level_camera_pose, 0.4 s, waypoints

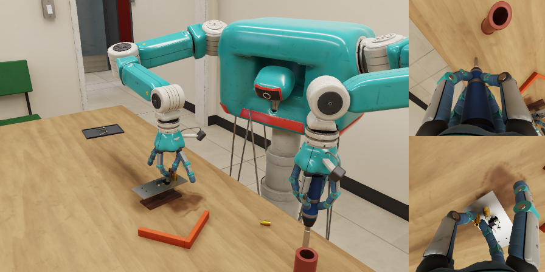R -93 491 921, 0 100 0, -62 0 -78, 9, tips 0 -11 122, 82 0 119, 0 12 122, -82 0 119. L 216 399 629, -2 100 0, -66 -1 -75, 23, tips 0 17 122, 19 0 122, 0 -19 122, -18 0 123. Base. Camera 1315, 0 38 92, 100 -1 0
R477623480500600500438500422009t500500500i500500500m500500500r500500500 L554600407498600500434499425023t500500500i500500500m500500500r500500500 B500500500

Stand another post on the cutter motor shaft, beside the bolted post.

R477623480500600500438500422000t500503498m500495498 L554600407499600500434499425008t500470477i460501465m500540467r540500464
